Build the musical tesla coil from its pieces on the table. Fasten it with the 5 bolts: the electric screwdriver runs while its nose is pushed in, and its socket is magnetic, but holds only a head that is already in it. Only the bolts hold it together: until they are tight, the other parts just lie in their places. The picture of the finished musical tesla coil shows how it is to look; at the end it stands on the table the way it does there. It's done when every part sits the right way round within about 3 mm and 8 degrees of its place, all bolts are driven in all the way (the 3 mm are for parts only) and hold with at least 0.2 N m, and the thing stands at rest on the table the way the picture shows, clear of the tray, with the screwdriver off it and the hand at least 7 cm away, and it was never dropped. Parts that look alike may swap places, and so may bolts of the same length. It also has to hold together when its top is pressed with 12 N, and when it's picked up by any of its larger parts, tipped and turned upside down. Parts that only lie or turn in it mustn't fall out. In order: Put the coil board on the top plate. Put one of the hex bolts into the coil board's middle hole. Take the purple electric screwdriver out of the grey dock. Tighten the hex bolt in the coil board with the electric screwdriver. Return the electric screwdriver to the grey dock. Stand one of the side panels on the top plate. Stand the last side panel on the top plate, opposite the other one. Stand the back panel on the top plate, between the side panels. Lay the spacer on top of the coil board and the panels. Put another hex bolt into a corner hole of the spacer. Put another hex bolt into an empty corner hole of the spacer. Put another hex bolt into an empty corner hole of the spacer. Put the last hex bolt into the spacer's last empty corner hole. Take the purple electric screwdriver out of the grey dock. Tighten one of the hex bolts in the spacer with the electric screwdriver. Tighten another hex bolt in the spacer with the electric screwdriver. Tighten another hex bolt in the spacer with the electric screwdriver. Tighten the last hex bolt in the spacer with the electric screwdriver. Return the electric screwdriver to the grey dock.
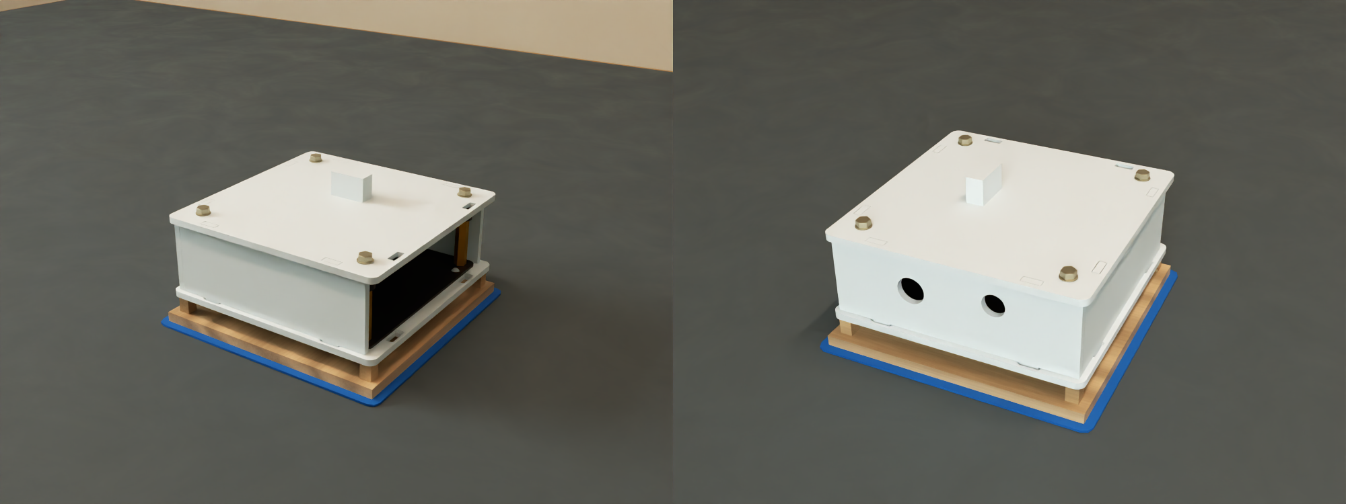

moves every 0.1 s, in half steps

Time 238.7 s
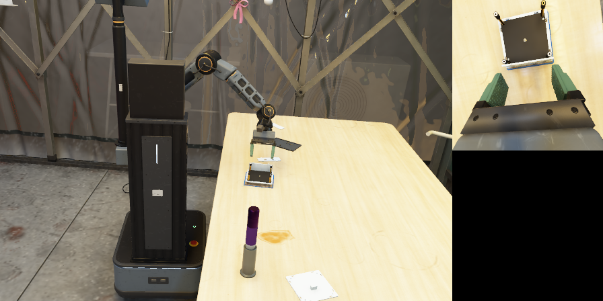C524 R551698671493582444401500512079e488608720

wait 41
R502500506502500499504
R507502529507504493500
R514502558515506486500
R518504579520508480500
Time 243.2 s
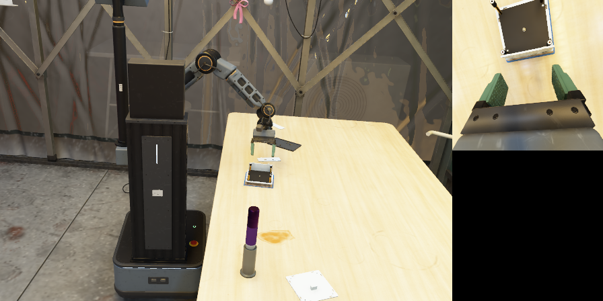C524 R553698677497586449401505515083e488607722

R519506591523512477500
R520506599526514478500
R523502604528512477500
R523502604530512476500
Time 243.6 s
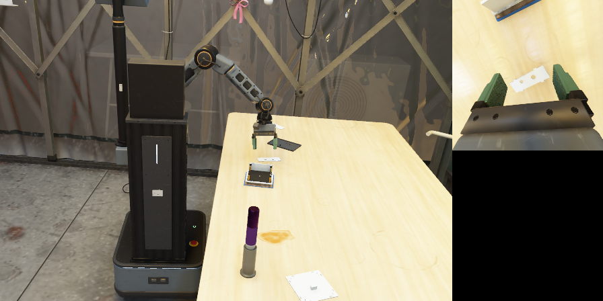C524 R558699698508593465405518526083e485603728

R520504604532514476504
R522504603535514480500
R524502606536514479500
R524504606539514479500
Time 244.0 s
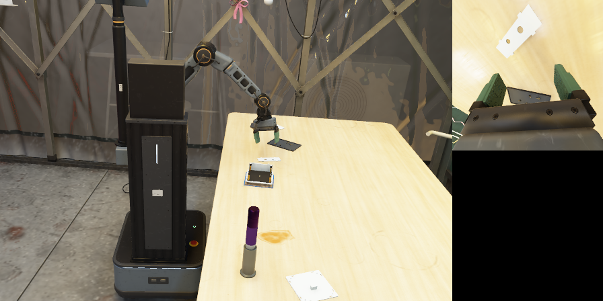C524 R563700721522597487412525541087e484601734

R525506603540512481497
R526504602540512481500
R527502604540512481500
R526502605541512483500
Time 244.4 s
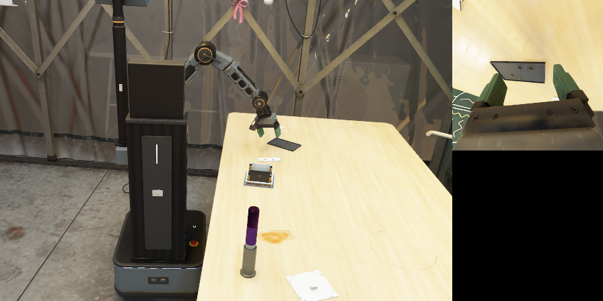C524 R568701744535593512421523556084e484602738

R525502603540512484500
R524504602536510486500
R522506603532508486500
R522508603527508487500
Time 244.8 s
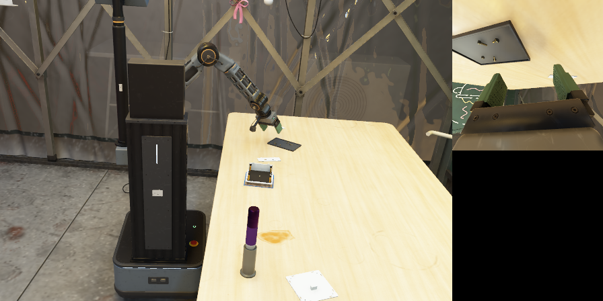C524 R574702766547582532428515568084e487604743

R521508601526508488500
R521510601523506487500
R518510601523506487500
R515510600524506489500
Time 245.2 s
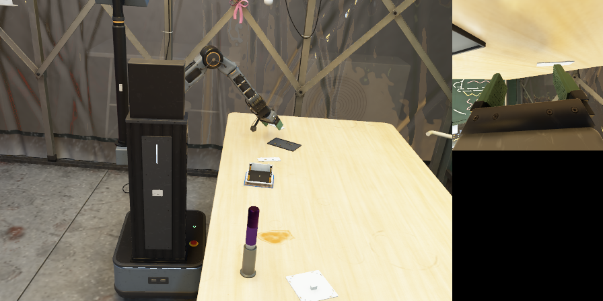C524 R578704788555572542433508574084e491609752

R518508596522506490500
R518508586519506490500
R515508574518504491500
R511506557514502493500
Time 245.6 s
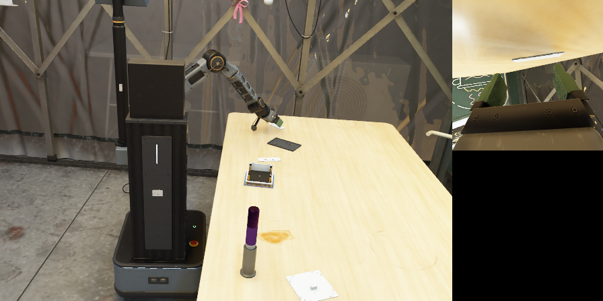C524 R581706806562561550436501577084e494616760

R509504539508502495500
R503502519505502497500
hold
hold
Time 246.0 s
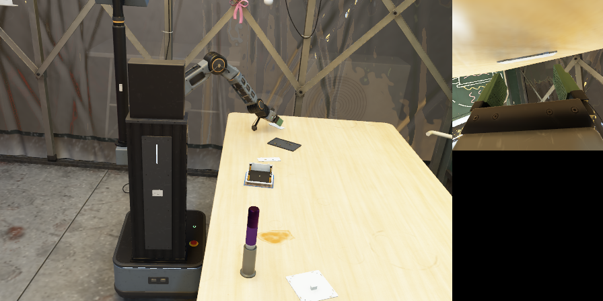C524 R582707812564557552437499578084e495618763

hold
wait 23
R501500502
R501502502
R501508502500498500500
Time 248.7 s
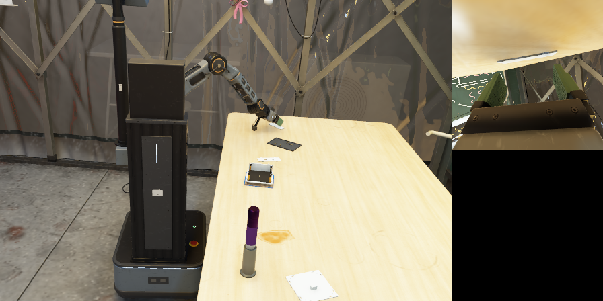C524 R582707812564557552437499578084e495619763

R502510503
R502512503
R501510504
R501510502
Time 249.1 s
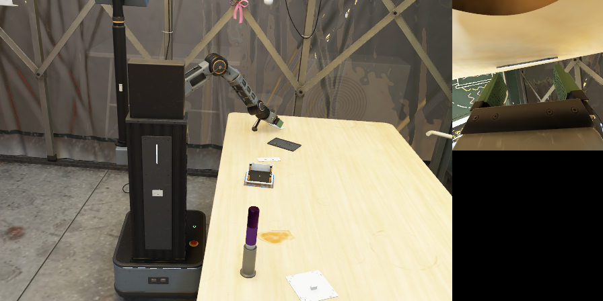C524 R583709813563557552437499577084e496620763

R501510502500498500500
R500510500
R500508500
R500508500
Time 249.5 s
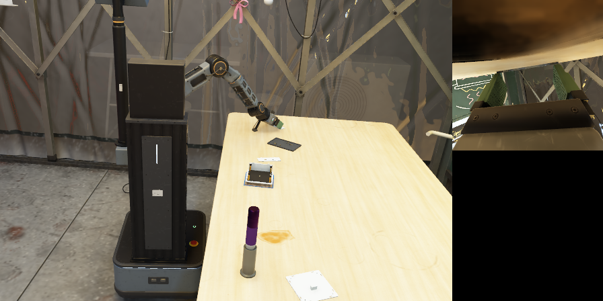C524 R583711813563557553436499577084e497622764

R500508500
R498506501
R500500500
hold
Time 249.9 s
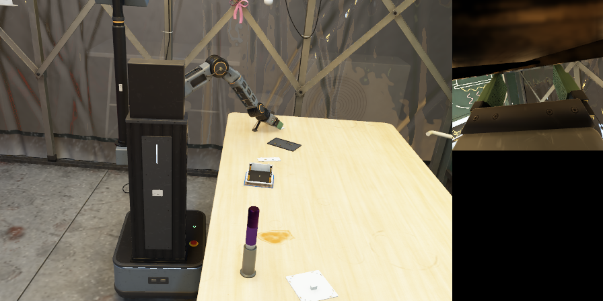C524 R583712813563557553436500577084e497622764

hold
hold
hold
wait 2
R499500503500502500500
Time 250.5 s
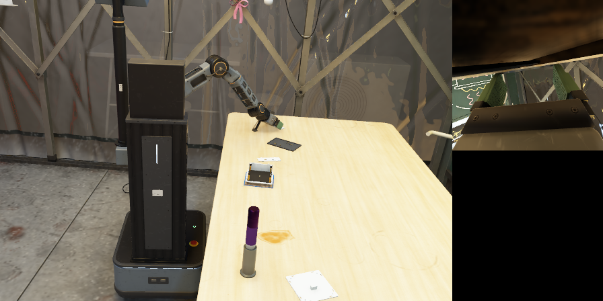C524 R583712813563557553436499577084e497622764

R501500504
R502500503
R502500503
hold
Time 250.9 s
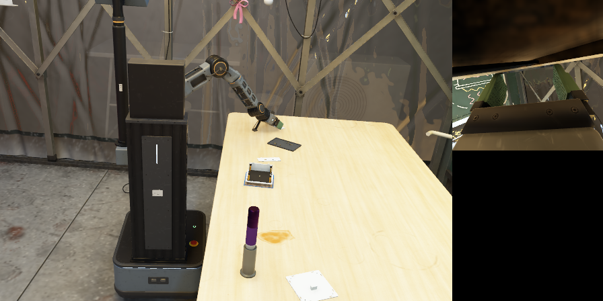C524 R583712813563557552437500578084e497622764

R501500502500500500493
hold
hold
R500502500500500500504
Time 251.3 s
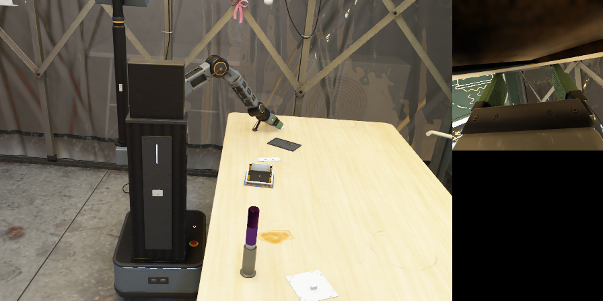C524 R583712813563557552437500577077e497622764

R500502500500500500504
R500500500500500500504
hold
R500500500500500500504
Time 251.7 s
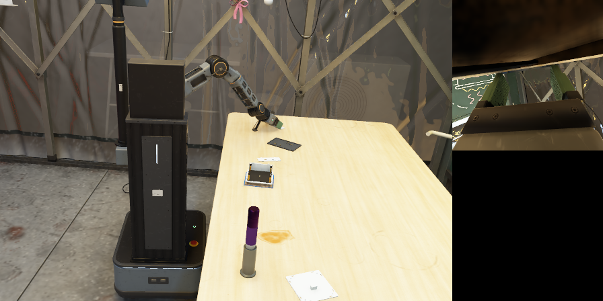C524 R583712813563557552437500577074e497623764

R500500500500500500504
R500500500501500502504
hold
hold
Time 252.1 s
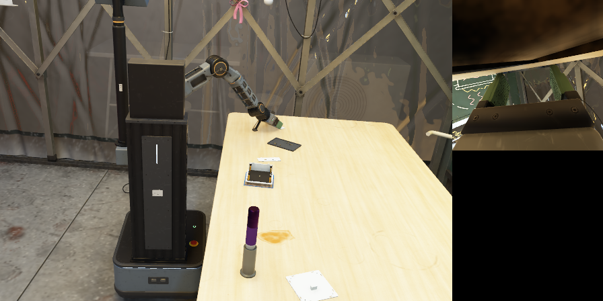C524 R583712813563557552437499577073e497623764

hold
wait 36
R500486500
R500468500
R500444500
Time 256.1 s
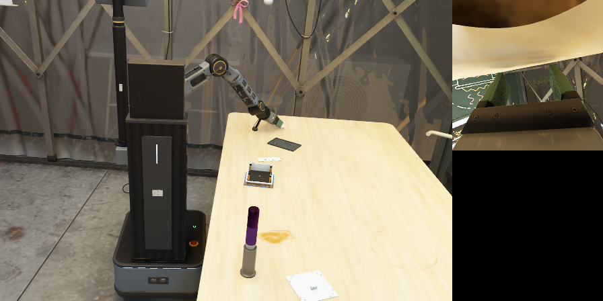C524 R583708813563557552437499577073e496620764

R499428498
R499420498
R500424500
R501436502
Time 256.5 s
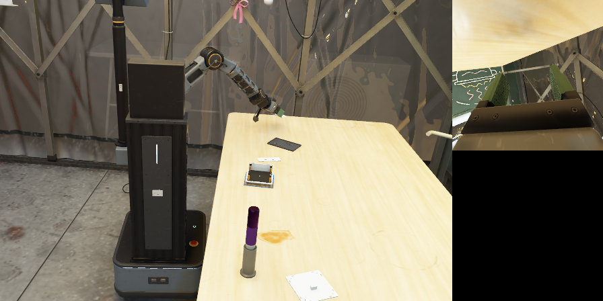C524 R583692813563557552437499577073e490612761

R501450502
R501472502
R501490502
hold
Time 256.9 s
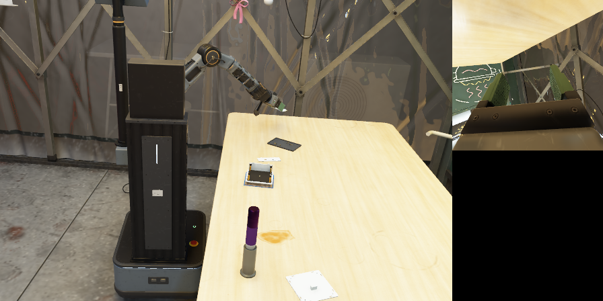C524 R583685813563557552437499577073e487609760

R500500500499500498500
hold
R500500500
hold
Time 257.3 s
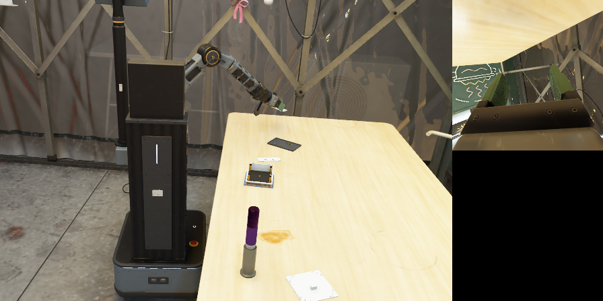C524 R583685813563557552437500578073e487609760

B500500498
R504500495500502500500 B500500494
R508500487 B500500488
R512500478500504500500 B500500482
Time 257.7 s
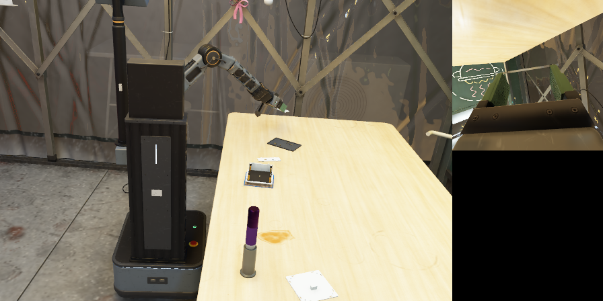C524 R587685808565557550440500580073e488609759

R514500474500506500500 B500500476
R516500473500506500500 B500500471
R513500472500504500500 B500500466
R513500472500504500500 B500500461
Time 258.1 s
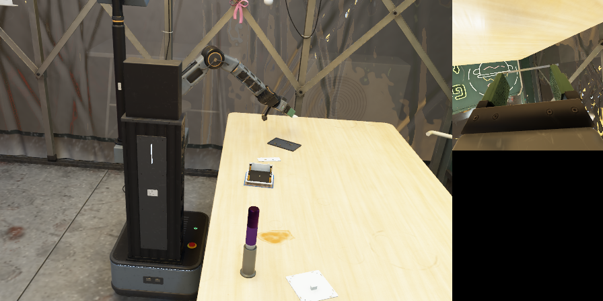C524 R596685788571557541451500587073e492609752

R511500473500506500500 B500500455
R510500475 B500500450
R509500473500504500500 B500500446
R507500474500504500500 B500500442
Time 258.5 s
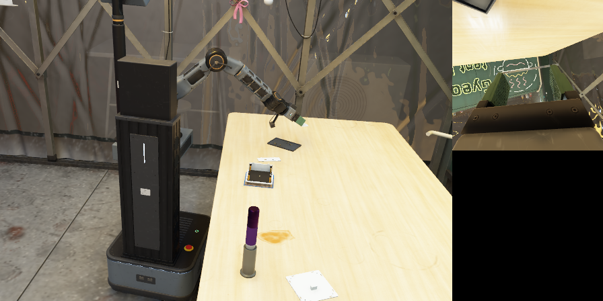C524 R606685756578557526468500595073e496609741

R505500478500504500500 B500500438
R505498478500504500500 B500500434
R504498476500504500500 B500500430
R500500478500504500500 B500500427
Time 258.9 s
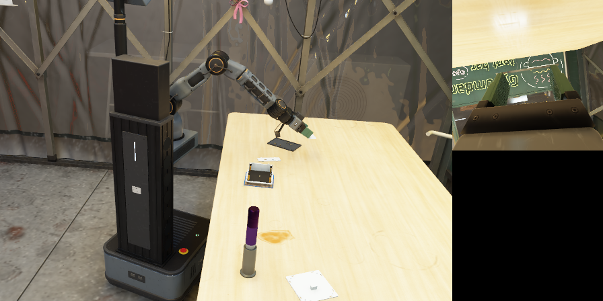C524 R609685715582557508491500600073e499610727

R498500482500504500500 B500500424
R498500482 B500500421
R498500482500502500500 B500500419
R497500485500504500500 B500500417
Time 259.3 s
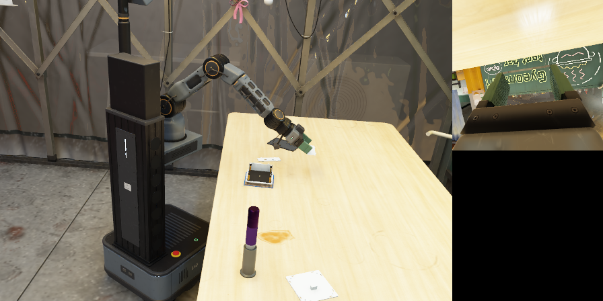C524 R601685671581557486517499599073e498610711

R496498491 B500500416
R497498492 B500500414
R497500492 B500500414
B500500414
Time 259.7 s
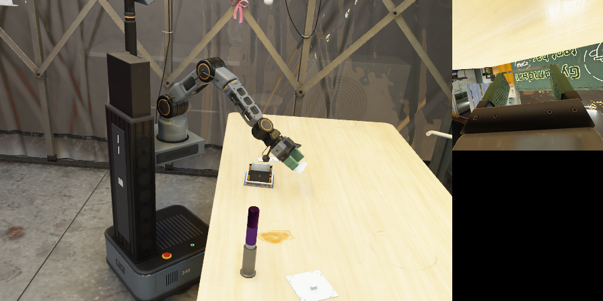C524 R581685628574557465543500590073e492610695

R499500498 B500500414
B500500414
B500500415
R502498503 B500500417
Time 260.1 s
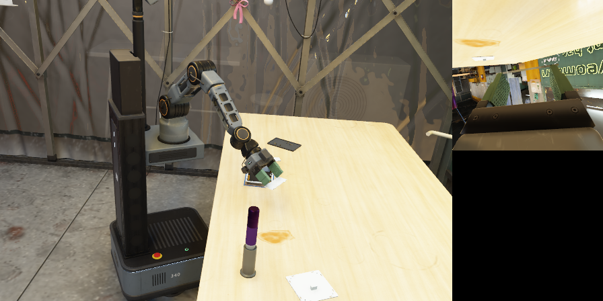C524 R552685594563557448564500577073e483610681

R504498507 B500500419
R507500507 B500500420
R509500506500498500500 B500500424
R512500507 B500500426
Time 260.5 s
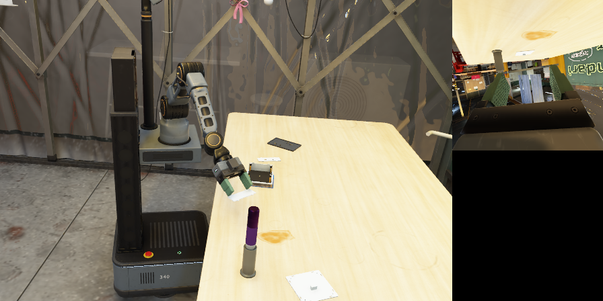C524 R521685571549557435580499560073e472610672

R513500508500498500500 B500500430
R513500508500496500500 B500500433
R514500507 B500500437
R519500507500498500500 B500500441
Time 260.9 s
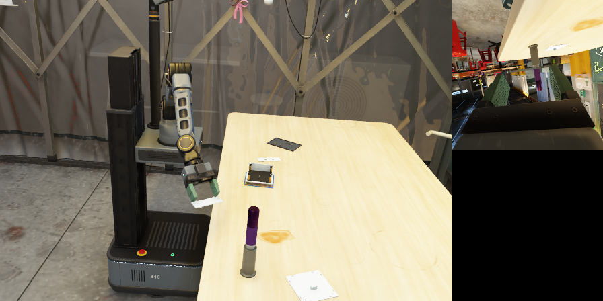C524 R492685559537557427590499544073e462610665

R522500507500496500500 B500500446
R524498508500496500500 B500500451
R524498508500496500500 B500500456
R524500508500496500500 B500500460
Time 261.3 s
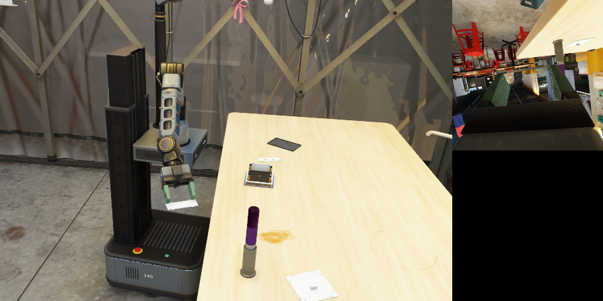C524 R473685553528557423594499534073e455609663

R526500507500496500500 B500500465
R528500506500494500500 B500500471
R528500506500494500500 B500500477
R528500506500496500500 B500500482
